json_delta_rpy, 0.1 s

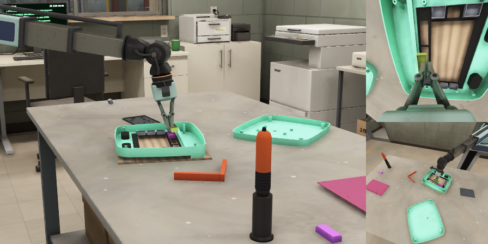R 679 -454 72, 12 -7 -99, -96 25 -13, 0. Base. Camera 70 -1980 473, 38 89 -23, 92 -40 -1

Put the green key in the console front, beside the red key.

{"arm": {"position": {"x": 0.6, "y": -0.6, "z": -3.8}}}
